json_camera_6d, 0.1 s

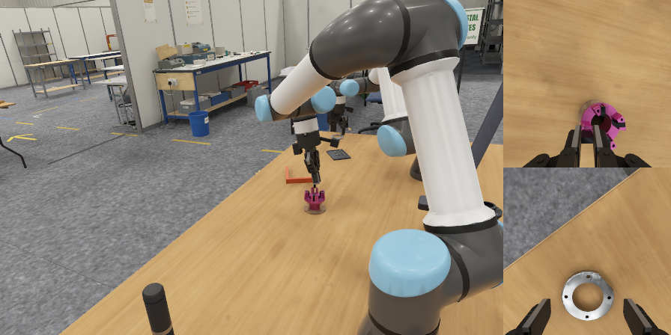R 445 -190 1794, 8 92 39, 43 32 -85, 81. L 212 28 1136, 22 96 17, -35 24 -90, 14. Camera 586, -8 -92 -38
{"right": {"position": [0.445, -0.190, 1.794], "rotation": [0.900, -0.236, 0.367, 0.429, 0.319, -0.845], "gripper": 0.081}, "left": {"position": [0.212, 0.028, 1.136], "rotation": [0.909, -0.141, -0.392, -0.353, 0.239, -0.904], "gripper": 0.014}}

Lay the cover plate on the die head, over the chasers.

{"right": {"position": [0.445, -0.187, 1.795], "rotation": [0.901, -0.235, 0.365, 0.426, 0.320, -0.846], "gripper": 0.081}, "left": {"position": [0.211, 0.029, 1.135], "rotation": [0.909, -0.141, -0.392, -0.353, 0.237, -0.905], "gripper": 0.008}}
